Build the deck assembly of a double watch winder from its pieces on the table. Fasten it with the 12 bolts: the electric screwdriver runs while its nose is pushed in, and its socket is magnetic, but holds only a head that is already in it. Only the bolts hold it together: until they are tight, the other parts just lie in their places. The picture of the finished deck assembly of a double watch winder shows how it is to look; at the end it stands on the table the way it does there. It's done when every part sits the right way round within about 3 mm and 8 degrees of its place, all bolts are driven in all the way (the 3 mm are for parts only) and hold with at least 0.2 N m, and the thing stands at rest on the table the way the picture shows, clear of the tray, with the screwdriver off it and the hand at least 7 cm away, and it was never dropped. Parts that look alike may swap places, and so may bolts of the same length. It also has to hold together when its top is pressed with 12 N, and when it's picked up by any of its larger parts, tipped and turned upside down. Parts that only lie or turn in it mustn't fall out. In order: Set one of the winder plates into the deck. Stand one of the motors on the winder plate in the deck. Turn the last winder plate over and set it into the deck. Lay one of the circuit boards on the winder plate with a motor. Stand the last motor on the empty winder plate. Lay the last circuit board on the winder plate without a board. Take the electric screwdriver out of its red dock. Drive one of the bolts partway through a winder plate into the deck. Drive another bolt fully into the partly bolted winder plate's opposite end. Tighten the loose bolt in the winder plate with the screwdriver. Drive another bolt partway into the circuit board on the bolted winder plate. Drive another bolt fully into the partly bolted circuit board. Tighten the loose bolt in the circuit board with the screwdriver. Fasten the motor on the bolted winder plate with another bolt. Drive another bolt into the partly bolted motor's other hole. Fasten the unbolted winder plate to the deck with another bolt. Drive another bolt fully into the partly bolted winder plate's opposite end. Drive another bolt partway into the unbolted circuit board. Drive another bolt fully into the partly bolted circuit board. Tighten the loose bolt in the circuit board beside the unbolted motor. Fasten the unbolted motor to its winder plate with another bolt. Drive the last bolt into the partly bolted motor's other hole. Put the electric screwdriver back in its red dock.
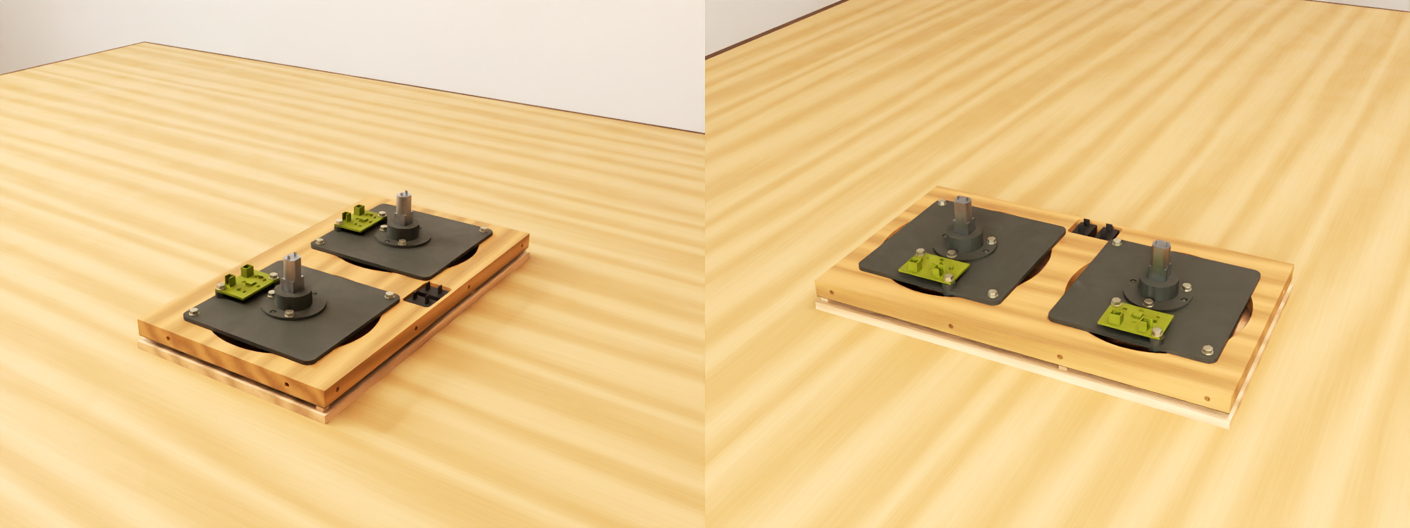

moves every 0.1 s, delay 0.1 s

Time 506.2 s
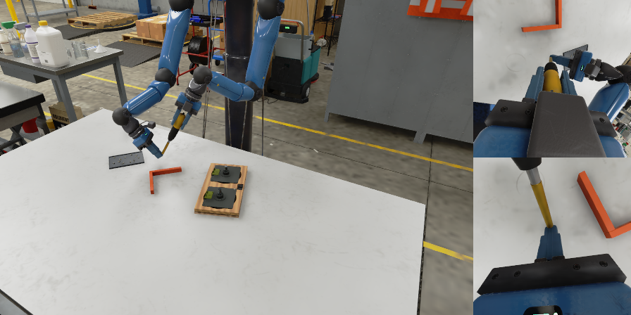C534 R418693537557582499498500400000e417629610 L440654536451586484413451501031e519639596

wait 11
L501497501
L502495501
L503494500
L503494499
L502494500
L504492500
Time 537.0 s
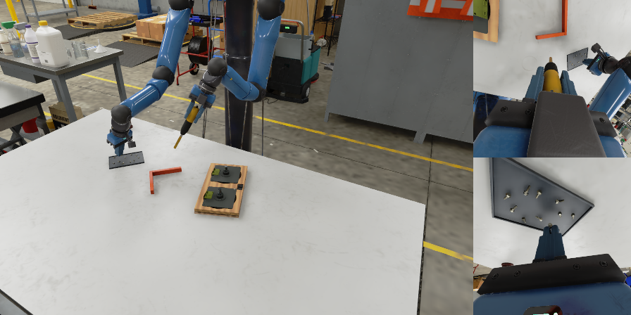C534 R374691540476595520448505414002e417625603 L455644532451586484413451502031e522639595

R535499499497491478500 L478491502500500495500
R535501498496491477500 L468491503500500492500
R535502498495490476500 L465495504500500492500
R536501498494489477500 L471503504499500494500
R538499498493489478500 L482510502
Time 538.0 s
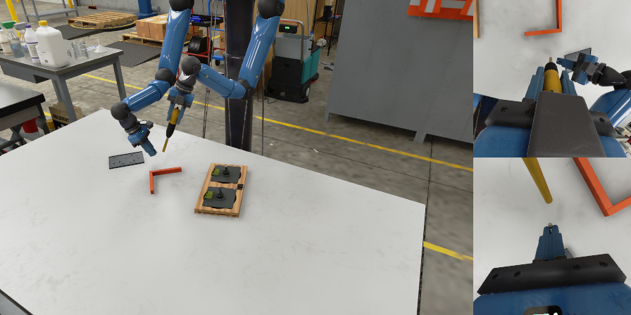C534 R412690538547588502492506401002e417629609 L437648533463592484407463502031e509635589

R514506500495496491500 L498503500
R506507500498498496500 L500502500
R502503500 L500501500500500500500
L500501500
hold
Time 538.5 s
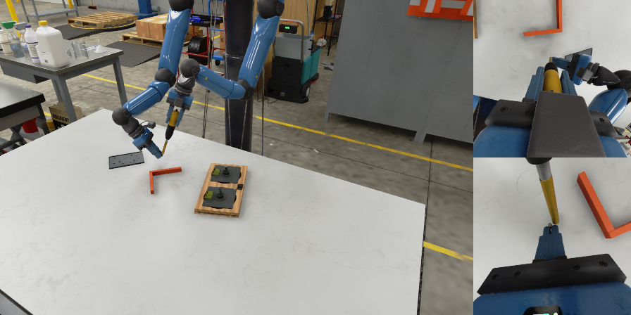C534 R418692537557582499498500400002e417629610 L436650533464592484407463502031e509635590

L500499501
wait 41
L500499502
L500500506
L501500508
L500500505
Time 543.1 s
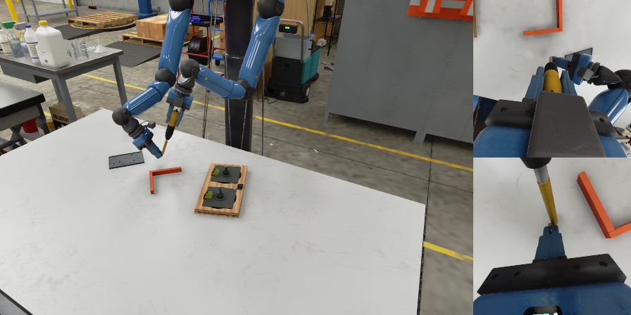C534 R418693537557582499498500400002e417629610 L436651535464592484407463502031e510635591

R500499500 L499501502
R500499500 L499501501
L500501501
L500501502
L500501503
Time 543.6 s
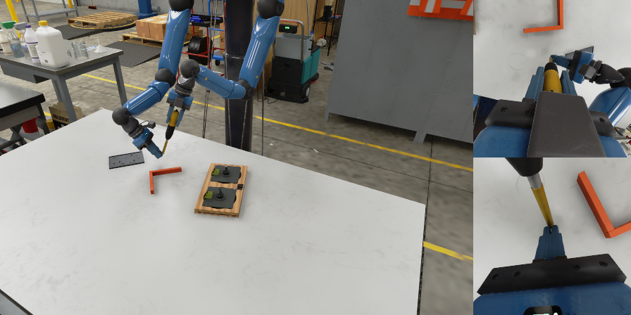C534 R418693537557582499498500400002e417629610 L435651535464592484407463502031e510636591

L501501502
L501501499
L500500497
L499499497
L498499499
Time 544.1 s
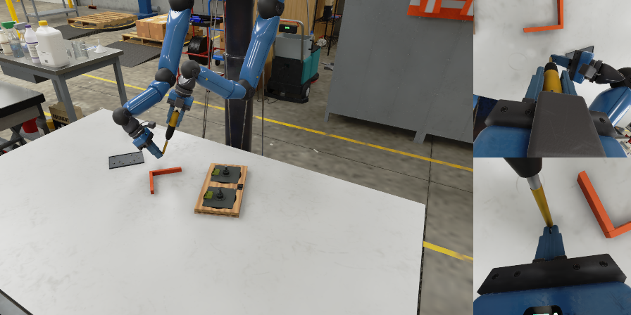C534 R418693537557582499498500400002e417629610 L435652535463592484407463502031e510636591

L497499501
L498499503
L500500503
L501501502
R501499500499502499500 L501501500
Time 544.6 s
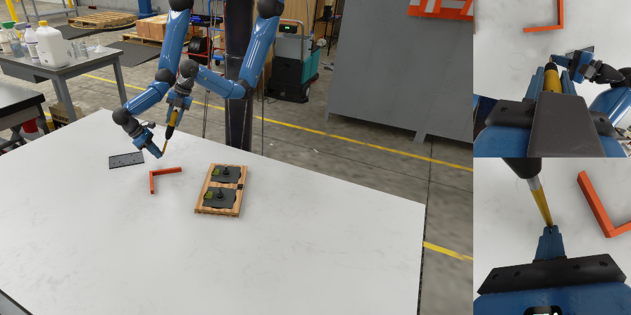C534 R418693537557582499498500400002e417629610 L435651536464592483407464502031e510636591

R501498500496508499500
R501498500494514500500 L499500500
R501498501494516500500
R501498501494516499500
R501498501493516499500
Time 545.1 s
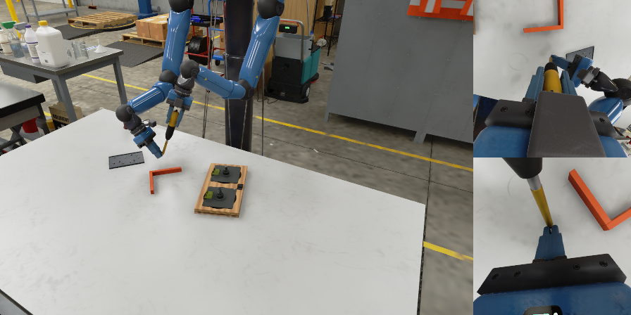C534 R418693538555582481478492403002e421636622 L435652536464592484407464502031e510636591

R501498501493516500500 L499500501
R501498500493516500500
R501498500493516499500
R501499501494516499500 L499501501
R501499501494515500500
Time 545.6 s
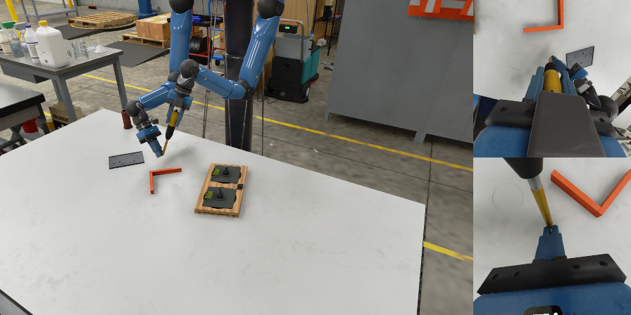C534 R418693538546578458452482414002e427640634 L435651536464592484407464502031e510635591

R500498500493515500500
R500498500493516500500 L500500501
R501498500493516500500
R501499501493516500500
R501500500493516500500
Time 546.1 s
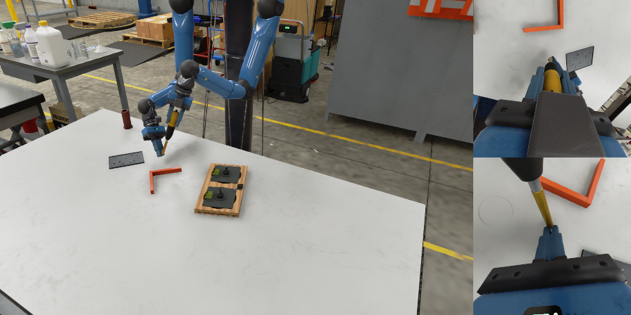C534 R418693538528571436428472437000e435643650 L435652536464592483407463502031e510636592

R501500500494514500500
R501499501496508500500
hold
R500499500
hold
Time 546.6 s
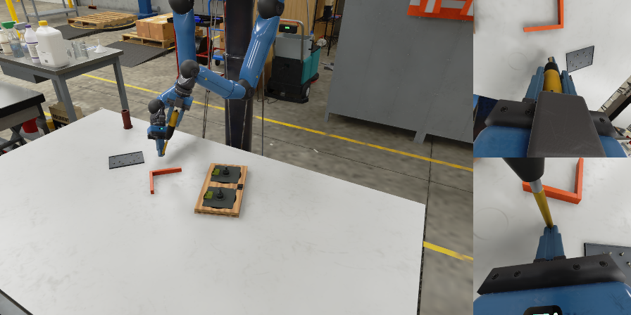C534 R419693538517566427418468452001e437643655 L435652536464592484407464502031e510636591

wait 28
R500500500500500500514
R500500500500500500507
hold
hold
hold
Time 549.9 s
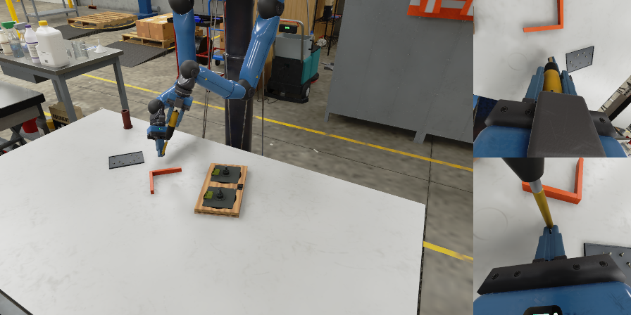C534 R419693538517566427418468452006e437643655 L435652536464592483407463502031e510636592

L500498500
hold
hold
hold
R500502500
R499504501
